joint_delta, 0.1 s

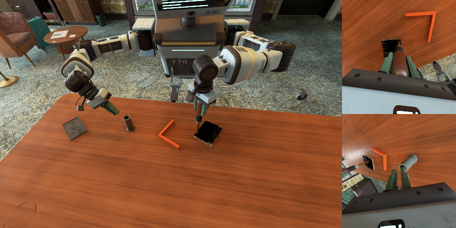R joints 119 72 -85 98 -60 76 27, 505 -336 158, 4 56 -83, -6 -82 -56, 12. L joints 133 22 -90 92 -78 94 25, 514 66 204, 0 0 -100, -73 -69 0, 34. Torso joints 348. Base. Camera 997 17 717, -66 -11 -74, -10 99 -5

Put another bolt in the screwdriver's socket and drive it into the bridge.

R527502476447452557604500 L502500501500501502500466 B500500500
